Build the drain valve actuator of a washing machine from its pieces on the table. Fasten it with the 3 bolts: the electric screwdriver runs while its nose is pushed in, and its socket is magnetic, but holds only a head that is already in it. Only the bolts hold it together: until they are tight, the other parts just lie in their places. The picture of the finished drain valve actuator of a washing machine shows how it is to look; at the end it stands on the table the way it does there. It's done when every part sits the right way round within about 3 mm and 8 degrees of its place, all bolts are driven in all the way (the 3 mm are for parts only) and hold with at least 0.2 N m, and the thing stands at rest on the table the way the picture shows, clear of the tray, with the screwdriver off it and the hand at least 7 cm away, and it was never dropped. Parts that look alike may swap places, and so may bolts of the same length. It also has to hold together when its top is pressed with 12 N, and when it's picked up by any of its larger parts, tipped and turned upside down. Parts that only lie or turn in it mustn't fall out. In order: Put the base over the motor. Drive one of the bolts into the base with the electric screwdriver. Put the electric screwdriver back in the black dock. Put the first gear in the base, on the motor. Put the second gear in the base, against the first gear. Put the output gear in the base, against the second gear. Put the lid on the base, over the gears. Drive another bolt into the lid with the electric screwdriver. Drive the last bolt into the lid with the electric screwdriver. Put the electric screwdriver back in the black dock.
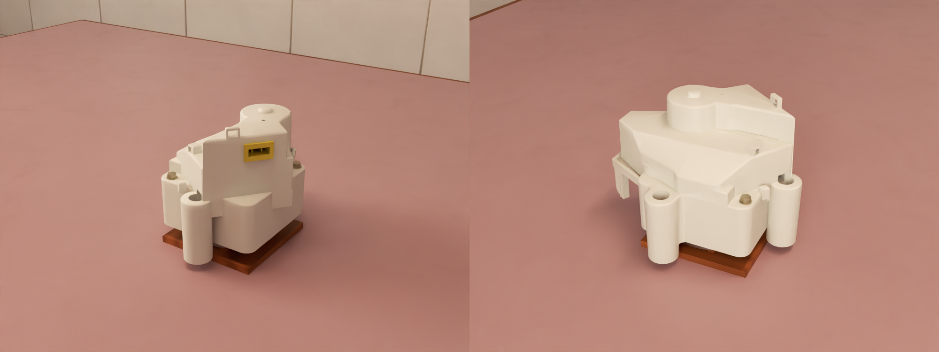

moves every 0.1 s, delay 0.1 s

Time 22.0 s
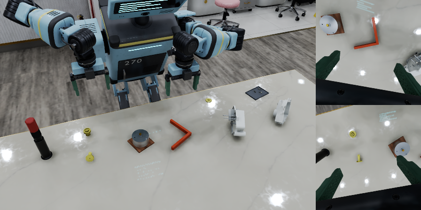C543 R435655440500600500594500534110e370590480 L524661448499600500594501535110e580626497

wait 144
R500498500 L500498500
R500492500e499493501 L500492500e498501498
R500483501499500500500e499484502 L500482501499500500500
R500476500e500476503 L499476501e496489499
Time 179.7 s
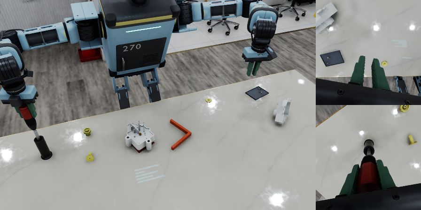C543 R376671417500600500600500506034e341627485 L606664483500600500401500489015e615614560

R500524500
R500516500
R500508500
hold
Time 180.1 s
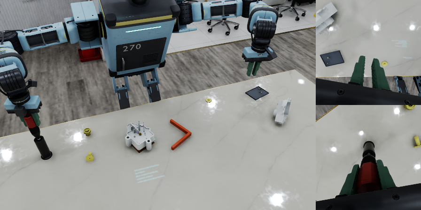C543 R375681417500600500600500506034e341628486 L606664483500600500401500489015e615614560

hold
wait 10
R500500501500500499500
R500501501
R500503500
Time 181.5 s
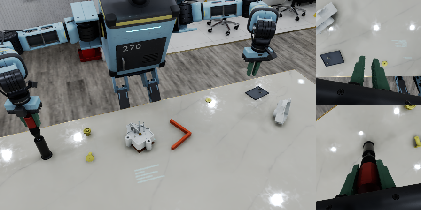C543 R375681417500600500600500506034e340628486 L606664483500600500401500489015e615614560

R500504500
R500504500
R500503500
R500503500
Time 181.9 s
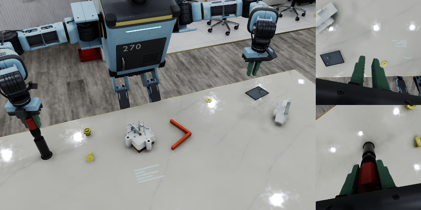C543 R375683417500600500600500506034e340628486 L606664483500600500401500489015e615614560

R500503500
R500503500
R500503500
R500503501
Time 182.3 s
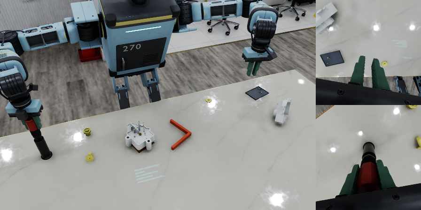C543 R375685417500600500600500506034e340628486 L606664483500600500401500489015e615614560

R500503501
R500503501
hold
hold
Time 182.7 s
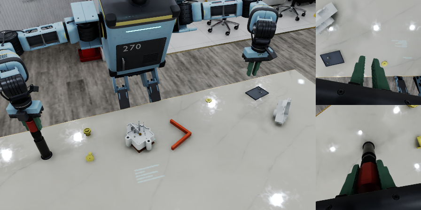C543 R375686417501600499600499506034e340628486 L606664483500600500401500489015e615614560

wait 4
R500502502501500500529
R500501501
R500498501
R500494499
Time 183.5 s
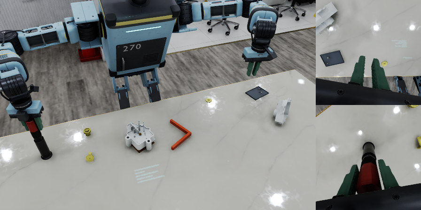C543 R375686417500600500600500506047e340629486 L606664483500600500401500489015e615614560

R500489499
R500480500
R499471500
R500465500
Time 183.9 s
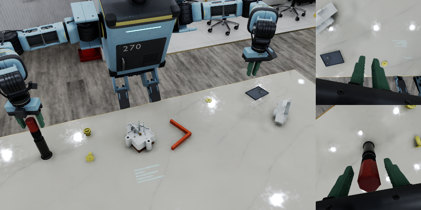C543 R375681417501600500600499506063e340628486 L606664483500600500401500489015e615614560

R500464500
R500472500
R500482500
R500492500
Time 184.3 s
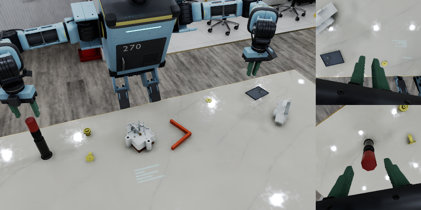C543 R375667417501600500600499506063e341627485 L606664483500600500401500489015e615614560

R500498500
hold
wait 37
L500500500500500500508
R502500498 L498503502500501500500
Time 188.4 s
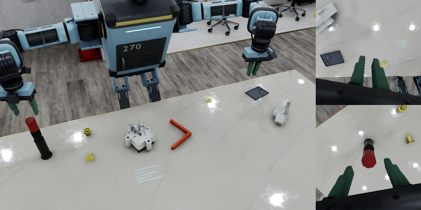C543 R375665417501600500600499506063e341627484 L606664483500600500401500489015e615614560

R506500494 L495507504500502500500
R511499488 L490514508500503500500
R517498481 L484522513500505500500
R520498477 L478529517500507500500
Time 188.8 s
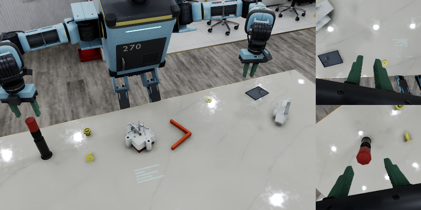C543 R379664413501600500600499506063e343628481 L602668485500600500400500493023e615615561

R521498477 L475535519500509500500
R518499481e516500479 L473538521500510500500
R512500488 L472537522500510500500
R506500493 L473536523500509501500
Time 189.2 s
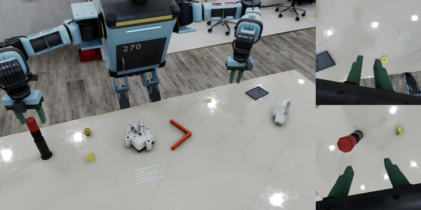C543 R387664404501600500600499506063e351629470 L591684494500600500400500506023e616620566

L474536522500509501500
L474536523500509500500e500508504
L474535524500510500500
L475533522500509501500
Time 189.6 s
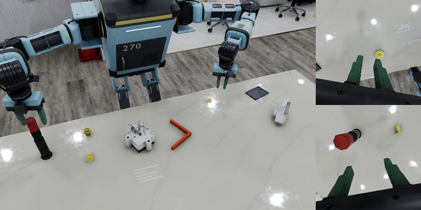C543 R388663403501600500600499506063e352628469 L579700504500600500402500520023e616625569

L478529519500507501500
L483521513499506500500
L488514509500504500500
L494508505500502500500
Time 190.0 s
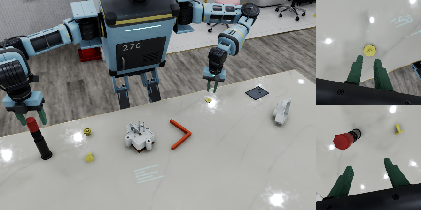C543 R388664403500600500600499506063e352628469 L571711511500600500405500531023e616629568

L498503501
hold
hold
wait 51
L500502500500501500500
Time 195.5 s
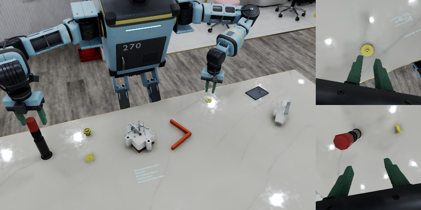C543 R388664403501600500600499506063e352628469 L570712512500600499405500532023e616630567

L501506500500503500500e501499495
Re501503498 L502513499501504500500
L502518498501505500500e499505491
L502521497500505500500
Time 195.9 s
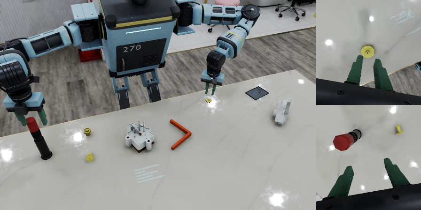C543 R388663403501600500600499506063e352630468 L570716511500600500407500536023e616629565

R500505501501500501500 L501526501501504500500
L501518499e499512497
L500511500
L501506501499500500500
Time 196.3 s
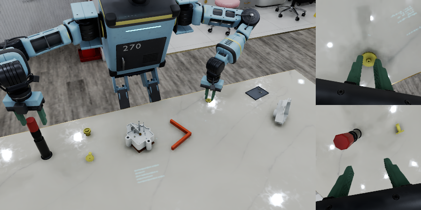C543 R388664403500600500600500506063e352629469 L571725511500600501409499540023e616634562

hold
hold
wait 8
L500501500
L500502500
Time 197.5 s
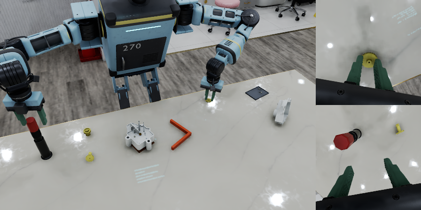C543 R388664403500600500600500506063e352629469 L571726511500600500409500541023e616634563

L500502500
L500503500
L500503500
L500503500
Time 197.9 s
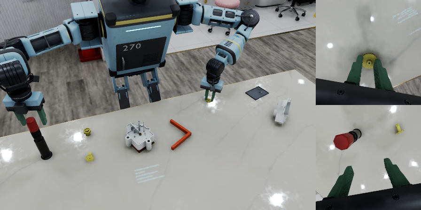C543 R388664403500600500600500506063e352629469 L571727511500600500409500541023e616635562

L500500500
hold
hold
hold
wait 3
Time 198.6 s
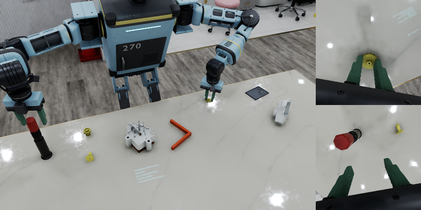C543 R388664403500600500600500506063e352629469 L571727511500600500409500541023e616635562

hold
L500501500
L500501500500500500477
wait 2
L500502500
hold
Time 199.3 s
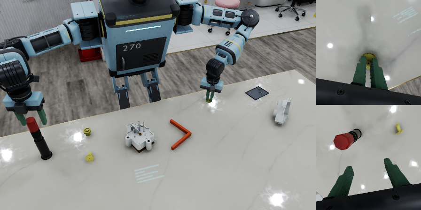C543 R388664403500600500600500506063e352629469 L571727511500600500409500541010e616635562

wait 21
L500499500
L500495500
L499489499
L497483498
L491480492
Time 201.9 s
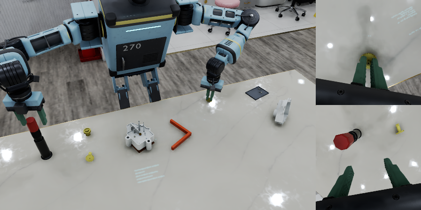C543 R388664403500600500600500506063e352629469 L571725511500600500409500541010e616634563

L484479485
L475482477501501500500
L468486471e491496452
L464488469500501500500
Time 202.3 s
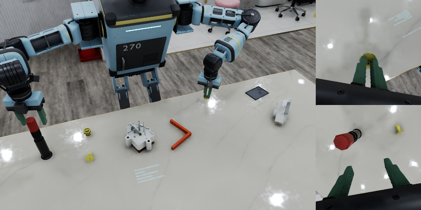C543 R388664403500600500600500506063e352629469 L564716505500600500409500541010e615633555

L461487468
L460489467500501500500e479498447
L460489465
L462489466500501501500
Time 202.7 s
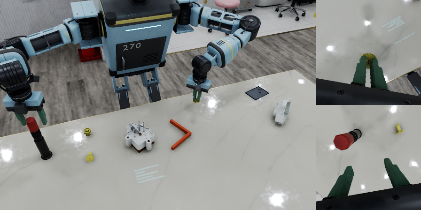C543 R388664403500600500600500506063e352628469 L547711491500600501409500542010e608631532

L461488467
L461489468500501500500e468495459
L460488467
L460488466499501500500
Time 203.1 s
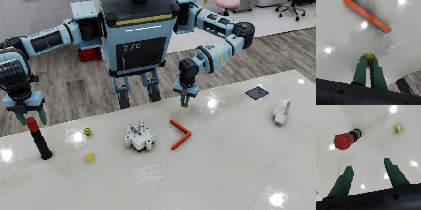C543 R388664403500600500600500506063e352629469 L530706476500600501410499543010e595630512

L461489466
L462490466500501500500
L461489466
L460488465499501501500
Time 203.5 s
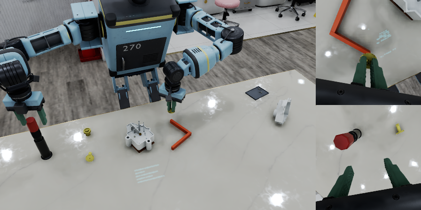C543 R388664403500600500600500506063e352629469 L513701461500600501411499545010e579630498

L461489465e455495480
L462490466499501500500
L464492467
L470498473500501500500
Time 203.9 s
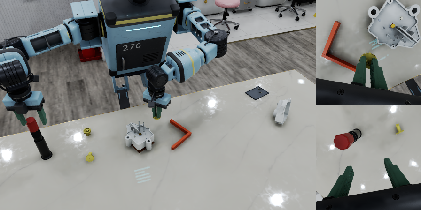C543 R388664403500600500600500506063e352628469 L496696445499600501411499546010e559628489

L477500478
L485502486
L493504493
L498504497
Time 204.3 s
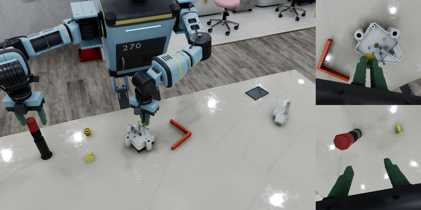C543 R388664403500600500600500506063e352628469 L485695435500600501412499547010e543630485

hold
hold
hold
L500500500
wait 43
L500500501
L500501502499499499500
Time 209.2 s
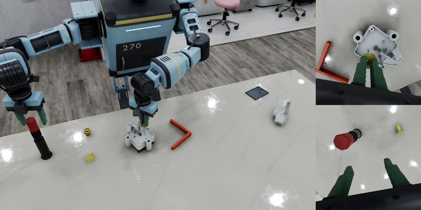C543 R388664403500600500600500506063e352628469 L485696435500600501412499547010e542630485

L501503502
L501505501
L501505500
L500505500
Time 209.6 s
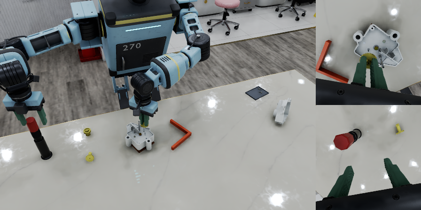C543 R388664403500600500600500506063e352628469 L485698435500600500411500546010e543631485

L500505500
L500505500
L500505500
L500505500
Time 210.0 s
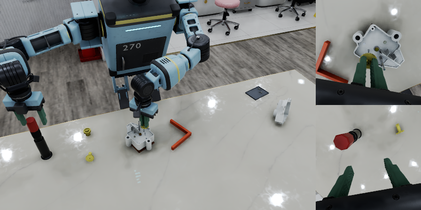C543 R388664403500600500600500506063e352628469 L485700435500600500411500546010e543632485

L499505500
L499505500
L500505500
L500505500
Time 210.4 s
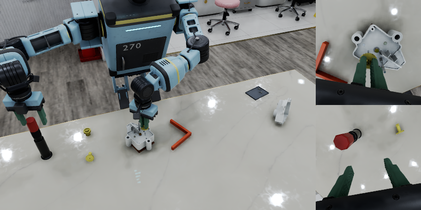C543 R388664403500600500600500506063e352628469 L485702435501600500411500546010e542633485

L500505500
L500505501
L500506501
L500506500
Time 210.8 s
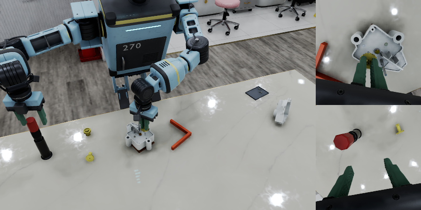C543 R388664403500600500600500506063e352628469 L485704435500600500411500546010e542634485

L501506500
L501506500
L500505500
L499505500
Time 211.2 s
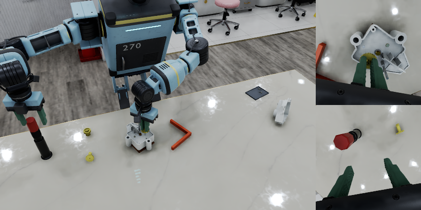C543 R388664403500600500600500506063e352628469 L485707436500600500411500546010e542636485

L500505500
L500505500
L500504499
L500504499
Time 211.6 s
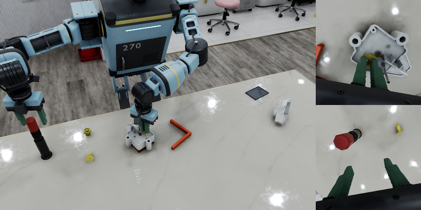C543 R388664403500600500600500506063e352628469 L485709436500600500411501546010e542637486

L500503500
L500503500
L500503500
L500503501
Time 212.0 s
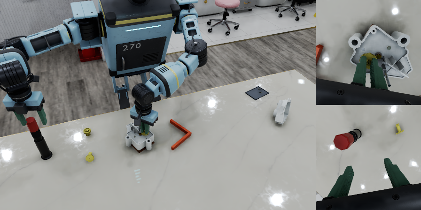C543 R388664403500600500600500506063e352628469 L485710435500600500411500546010e541638486

hold
hold
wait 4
L501500501501501500500
L501501501501503500500
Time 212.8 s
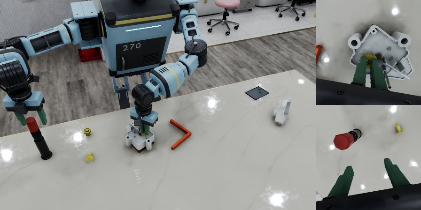C543 R388664403500600500600500506063e352628469 L485711435500600499411501546010e541638486

hold
L502502501500501499500
L501503501
L501503502
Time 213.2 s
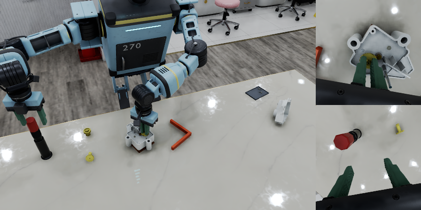C543 R388664403500600500600500506063e352628469 L485711435500600500412500548010e541639486

L500502502501499500500
L499502502
L499502501
L499502500500499499500
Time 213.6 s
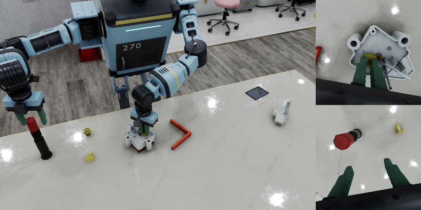C543 R388664403500600500600500506063e352628469 L485712435500600500412500547010e541639486

hold
L500502500
L501502500
L502502501500499500500
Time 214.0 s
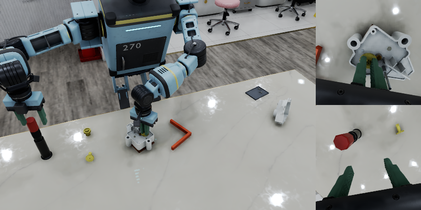C543 R388664403500600500600500506063e352628469 L485712435501600500412501547010e540639486

L502502502
L501502502501499500500
L500502502
L499502502
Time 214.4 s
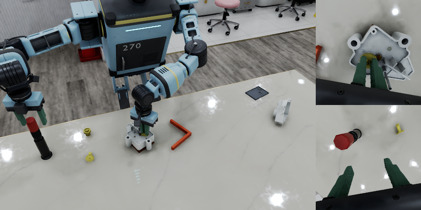C543 R388664403500600500600500506063e352628469 L485712435500600500411500546010e541639486

L499502501500499499500
hold
L500502500
L500502499501499500500
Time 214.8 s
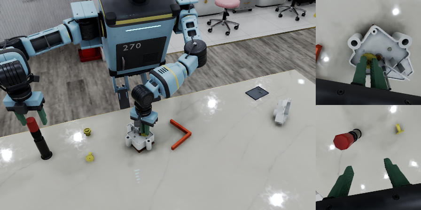C543 R388664403500600500600500506063e352628469 L485712435501600500410501545010e541639486

L501503500
L502503501
L502503501500501500500
L502503501500502499500
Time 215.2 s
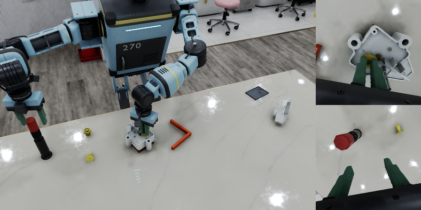C543 R388664403500600500600500506063e352628469 L485712435500600500410500544010e541639486

L502504501500502499500
hold
hold
hold
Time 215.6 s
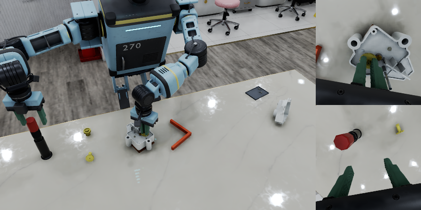C543 R388664403500600500600500506063e352628469 L485712435500600500411500546010e541639486

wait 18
L502503501
L501502501
L501500501
L500499501
L500498501
hold
